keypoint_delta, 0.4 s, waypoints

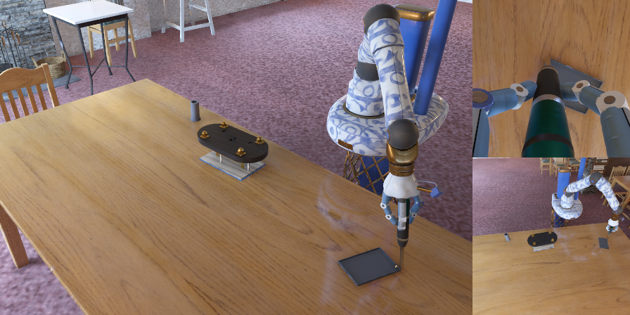R 438 769 879, 13 98 -16, -96 8 -28, 21, tips 0 -25 145, 15 8 146, -12 5 146. Base. Camera 933, 0 54 84, 100 0 0

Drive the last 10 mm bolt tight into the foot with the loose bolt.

R440524561541465437552486468t498534479i473474474m528481477
